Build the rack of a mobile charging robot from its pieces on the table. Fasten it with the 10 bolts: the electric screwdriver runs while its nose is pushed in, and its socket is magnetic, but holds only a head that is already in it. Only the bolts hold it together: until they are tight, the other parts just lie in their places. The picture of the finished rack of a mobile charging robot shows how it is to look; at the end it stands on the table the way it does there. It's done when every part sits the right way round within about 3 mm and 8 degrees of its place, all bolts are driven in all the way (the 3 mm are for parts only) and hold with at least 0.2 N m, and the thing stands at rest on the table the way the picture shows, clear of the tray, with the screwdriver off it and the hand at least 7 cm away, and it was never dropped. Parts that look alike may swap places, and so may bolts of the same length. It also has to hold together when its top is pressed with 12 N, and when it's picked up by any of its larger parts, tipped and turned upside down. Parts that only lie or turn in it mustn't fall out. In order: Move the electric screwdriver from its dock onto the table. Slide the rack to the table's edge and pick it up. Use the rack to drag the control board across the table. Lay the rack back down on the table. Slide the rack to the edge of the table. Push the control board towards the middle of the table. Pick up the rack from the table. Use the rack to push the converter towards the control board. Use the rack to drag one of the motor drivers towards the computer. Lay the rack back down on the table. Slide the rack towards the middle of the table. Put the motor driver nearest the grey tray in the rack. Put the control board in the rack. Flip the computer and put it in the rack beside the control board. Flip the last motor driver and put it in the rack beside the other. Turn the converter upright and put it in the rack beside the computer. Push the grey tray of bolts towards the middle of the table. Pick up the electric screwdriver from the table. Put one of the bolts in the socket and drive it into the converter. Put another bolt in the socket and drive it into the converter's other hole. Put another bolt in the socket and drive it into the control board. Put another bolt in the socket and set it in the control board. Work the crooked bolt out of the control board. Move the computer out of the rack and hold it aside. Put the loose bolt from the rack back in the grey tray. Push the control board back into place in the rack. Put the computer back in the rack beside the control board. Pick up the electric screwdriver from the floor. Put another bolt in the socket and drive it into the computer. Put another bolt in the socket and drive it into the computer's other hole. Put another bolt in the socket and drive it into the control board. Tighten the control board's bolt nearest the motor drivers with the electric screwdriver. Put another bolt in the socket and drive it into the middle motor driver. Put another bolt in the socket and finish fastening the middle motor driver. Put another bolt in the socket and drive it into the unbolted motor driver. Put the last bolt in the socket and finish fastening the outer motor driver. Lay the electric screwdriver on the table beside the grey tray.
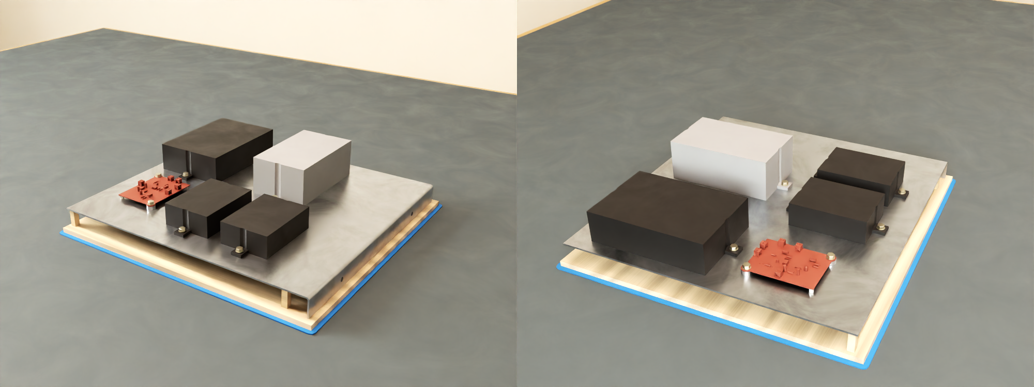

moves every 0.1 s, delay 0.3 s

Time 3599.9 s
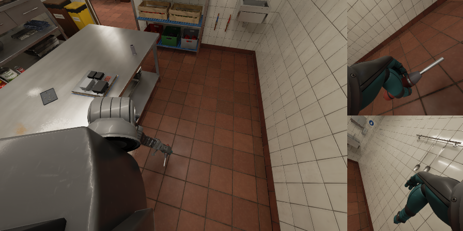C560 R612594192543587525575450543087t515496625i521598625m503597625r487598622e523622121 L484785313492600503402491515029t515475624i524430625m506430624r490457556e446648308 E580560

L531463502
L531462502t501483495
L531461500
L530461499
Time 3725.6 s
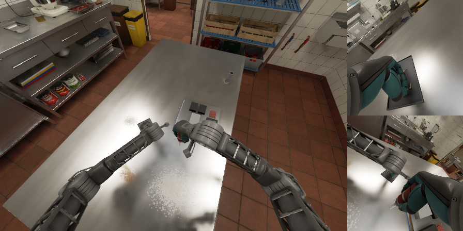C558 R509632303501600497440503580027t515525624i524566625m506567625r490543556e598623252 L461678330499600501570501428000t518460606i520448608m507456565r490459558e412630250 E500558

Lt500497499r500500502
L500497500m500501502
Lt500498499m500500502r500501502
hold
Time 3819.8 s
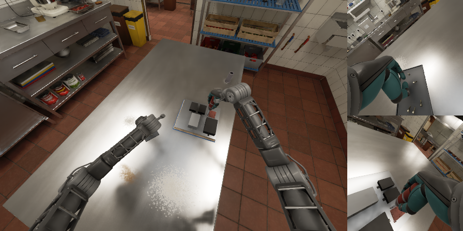C558 R559640359499600496480504598027t515524624i523566625m506567625r490543555e601616258 L455669335499600501579502438002t517465606i518441608m506457574r490460566e412628253 E500558

R502499500
R502499500
R502499499
R502499499
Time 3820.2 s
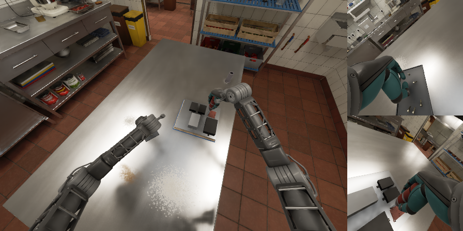C558 R559640359499600496480504598027t515524624i523566625m506567625r490543555e601616258 L455669335499600501579502438002t517465606i518441608m506457574r490460566e412628253 E500558

hold
R501499500
R501499500
hold
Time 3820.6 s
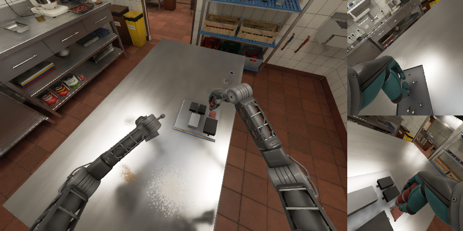C558 R560640358499600496480504598027t515524624i523566625m506567625r490543555e602616257 L455669335499600501579502438002t517465606i518441608m506457574r490460566e412628253 E500558

hold
hold
hold
hold
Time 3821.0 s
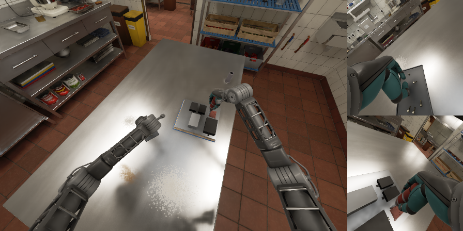C558 R560640358499600496480504598027t515524624i523566625m506567625r490543555e602616257 L455669335499600501579502438002t517465606i518441608m506457574r490460566e412628253 E500558

hold
Ri499485495
hold
hold
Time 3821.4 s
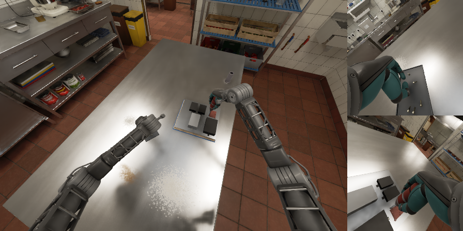C558 R560640358499600496480504598027t515524624i523566625m506567625r490543555e602616257 L455669335499600501579502438002t517465606i518441608m506457574r490460566e412628253 E500558

hold
hold
hold
Ri497486495
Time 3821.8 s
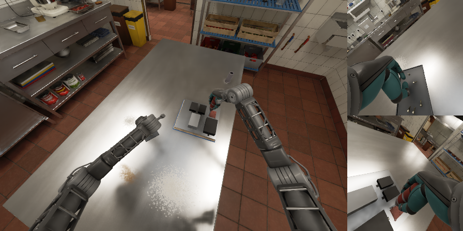C558 R560640358499600496480504598027t515524624i524565625m506567625r490543555e602616257 L455669335499600501579502438002t517465606i518441608m506457574r490460566e412628253 E500558

hold
hold
hold
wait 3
Rt504530490
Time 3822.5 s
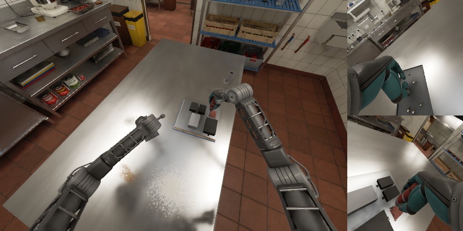C558 R560640358499600496480504598027t515524624i524565625m506566625r490543555e602616257 L455669335499600501579502438002t517465606i518441608m506457574r490460566e412628253 E500558

hold
hold
hold
hold
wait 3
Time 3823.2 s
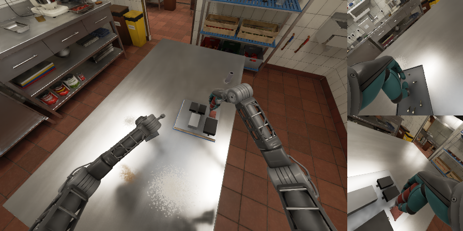C558 R560640358499600496480504598027t515524624i524566625m506566625r490543555e602616257 L455669335499600501579502438002t517465606i518441608m506457574r490460566e412628253 E500558

hold
Rt503530489
hold
hold
hold
hold
Rt502530490i498485495
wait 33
Rt503530489
hold
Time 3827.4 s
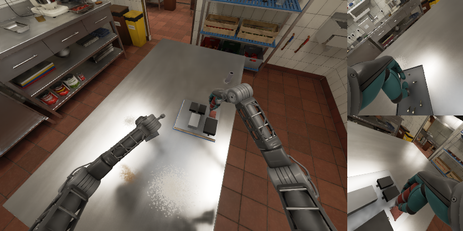C558 R560640358499600496480504598027t515524624i524565625m506566625r490543555e602616257 L455669335499600501579502438002t517465606i518441608m506457574r490460566e412628253 E500558

hold
hold
hold
hold
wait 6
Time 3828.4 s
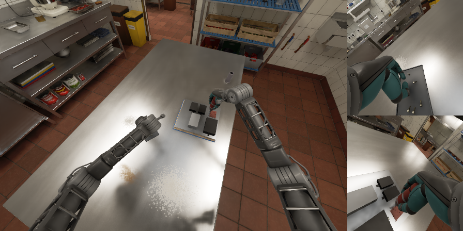C558 R560640358499600496480504598027t515524624i524565625m506566625r490543555e602616257 L455669335499600501579502438002t517465606i518441608m506457574r490460566e412628253 E500558

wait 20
R499497501
R497493501
R497486502
R498479502
R499476501
R499477500
R499482500
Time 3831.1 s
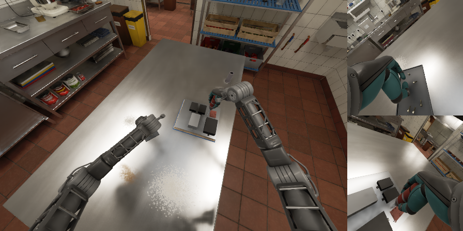C558 R559637358499600496480504598027t515524624i524565625m506566625r490543555e601615258 L455669335499600501579502438002t517465606i518441608m506457574r490460566e412628253 E500558

hold
hold
hold
hold
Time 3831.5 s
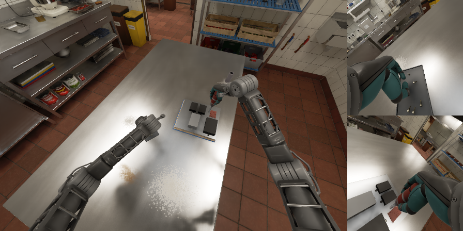C558 R559629358499600496480504598027t515524624i524565625m506566625r490543555e601612260 L455669335499600501579502438002t517465606i518441608m506457574r490460566e412628253 E500558

hold
hold
Rt503530490
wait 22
Ri497484495
hold
hold
Ri498485495
hold
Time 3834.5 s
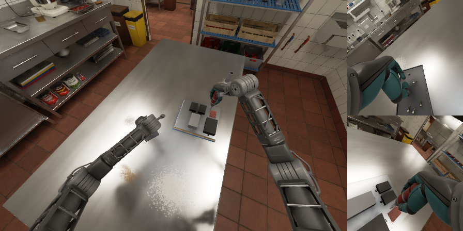C558 R559629358499600496480504598027t515524624i523566625m506566625r490543555e601612261 L455669335499600501579502438002t517465606i518441608m506457574r490460566e412628253 E500558

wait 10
Rt502530490
hold
hold
hold
hold
hold
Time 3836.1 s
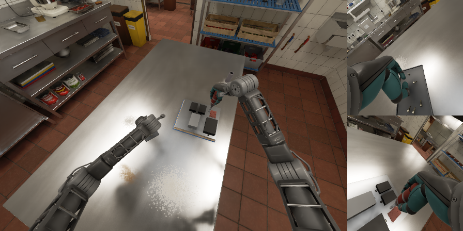C558 R559629358499600496480504598027t515524624i523566625m506566625r490543555e601612261 L455669335499600501579502438002t517465606i518441608m506457574r490460566e412628253 E500558

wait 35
L501501501
L503507505
L506513508e507499506
L507516509
L506516508
R500498500 L504515505
L502512502
